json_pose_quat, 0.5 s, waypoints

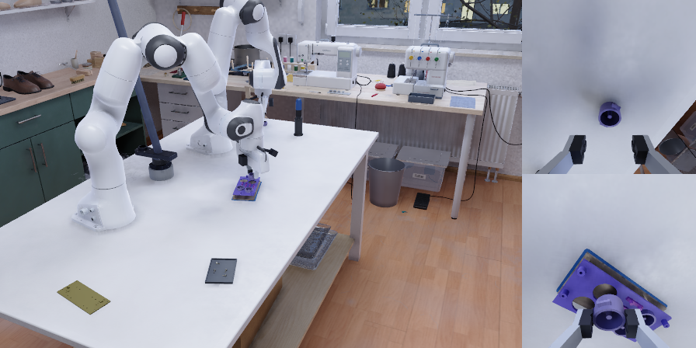R 401 46 823, -1 -2 -100, 82 -58 0, 30. L 124 742 825, 0 0 -100, -36 93 0, 46. Camera 1158 -1452 1587, -40 82 -42, 90 42 -2
{"right": {"position": [0.401, 0.046, 0.823], "rotation": [0.006, 0.888, 0.460, -0.007], "gripper": 0.030}, "left": {"position": [0.124, 0.742, 0.825], "rotation": [0.001, -0.182, 0.983, 0.000], "gripper": 0.046}}

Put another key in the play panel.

{"right": {"position": [0.398, 0.048, 0.815], "rotation": [0.004, 0.887, 0.462, -0.004], "gripper": 0.020}}
